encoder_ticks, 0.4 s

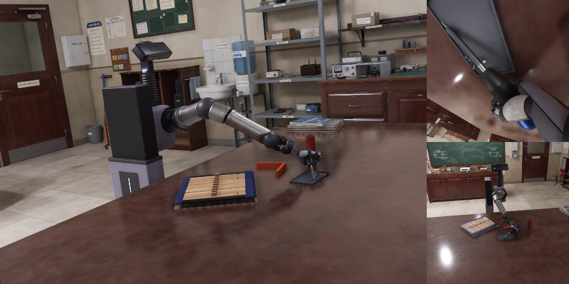R joints 53 123 75 70 56 -11 87, 123 -822 65, 39 -91 11, 30 1 -95, 0, tips 13 41 102, 18 48 103, 3 35 103, -10 46 101. Torso joints 599. Base. Camera -1496 -1586 526, 76 61 -20, 60 -79 -11
2648,3449,2904,2846,2680,1918,3035,0,13,41,102,18,48,103,3,35,103,-10,46,101,599,0,0,2048

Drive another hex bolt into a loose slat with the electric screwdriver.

2669,3422,2913,2805,2705,2001,3042,0,12,49,99,18,41,101,4,34,102,-10,46,101,599,0,0,2048
